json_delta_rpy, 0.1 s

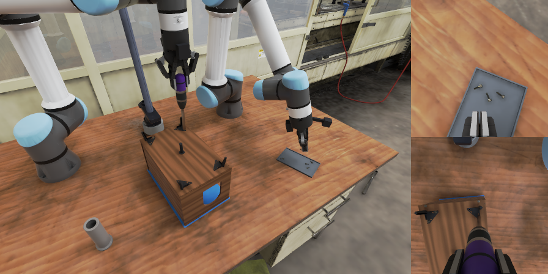R 284 50 1118, 0 0 -100, 0 100 0, 34. L 524 450 844, 28 22 -93, 64 -76 1, 2. Camera 861 -183 1394, -67 38 -64, 50 87 -2

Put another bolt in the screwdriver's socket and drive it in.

{"right": {"grip": 0.28}, "left": {"position": {"x": -8.6, "y": -17.4, "z": 10.7}, "rotation": {"roll": -3.3, "pitch": 2.6, "yaw": 1.0}, "grip": 0.00}}
